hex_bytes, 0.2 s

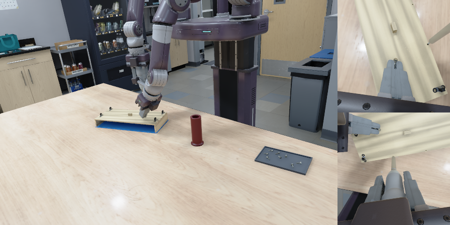R -153 301 1106, 1 100 0, -93 1 38, 35. L -153 419 1009, -39 81 43, 74 0 68, 2. Base. Camera 487, -4 39 92, 99 10 0

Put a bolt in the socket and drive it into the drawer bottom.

8007EF818800800800FFF800800800800800800FED800800800
